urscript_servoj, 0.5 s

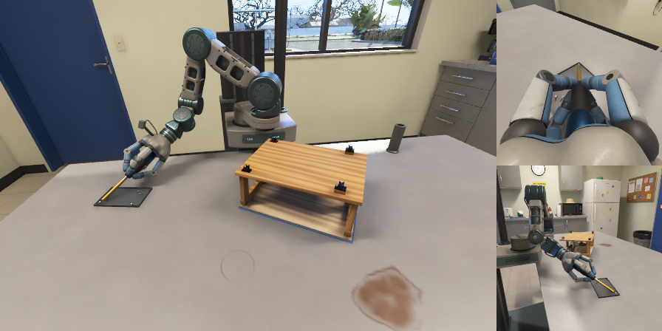R joints -13 122 48 123 -55 -23 70, 333 -442 63, 56 -69 -45, -75 -20 -62, 16, tips 0 -18 154, 18 0 155, 0 18 155, -18 0 155. Torso joints 524. Base. Camera 1024 -125 448, -86 10 -51, 14 99 -4
servoj([-0.2322, 2.1218, 0.8312, 2.1402, -0.9633, -0.4076, 1.2148])
rq_move(229)
set_thumb([0.000, -0.018, 0.154])
set_index([0.018, 0.000, 0.155])
set_middle([0.000, 0.018, 0.155])
set_ring([-0.018, 0.000, 0.155])
set_torso([0.524])
set_base([0.000, 0.000, 0.0000])

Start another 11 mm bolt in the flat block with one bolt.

servoj([-0.2242, 2.1041, 0.8403, 2.1297, -0.9571, -0.4145, 1.2244])
rq_move(252)
set_thumb([0.001, 0.001, 0.144])
set_index([-0.015, -0.004, 0.130])
set_middle([0.003, -0.011, 0.135])
set_ring([0.014, -0.004, 0.132])
